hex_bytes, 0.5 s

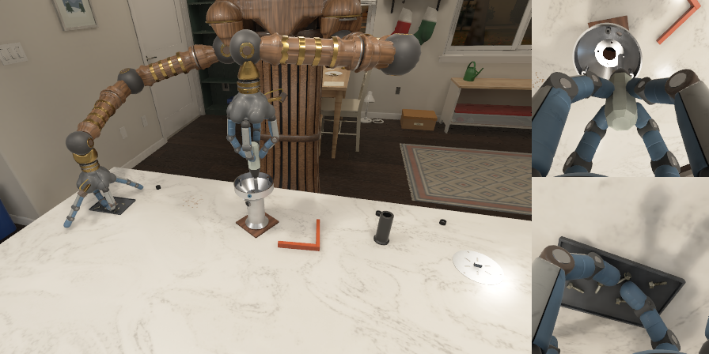R -658 668 885, 0 100 0, -78 0 62, 9, tips 0 -14 163, 146 0 158, 0 14 163, -146 0 157. L -54 377 742, -1 100 0, 98 1 -20, 27, tips 0 23 177, 22 -1 177, -3 -24 177, -24 2 177. Base. Camera 1434, -2 53 85, 100 5 0

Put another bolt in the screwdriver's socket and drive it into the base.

7FB80A82C800800800FFF8008447FB8008008008017C8804800800800800800800800800800F07800800800800800800800800800800800800800800800
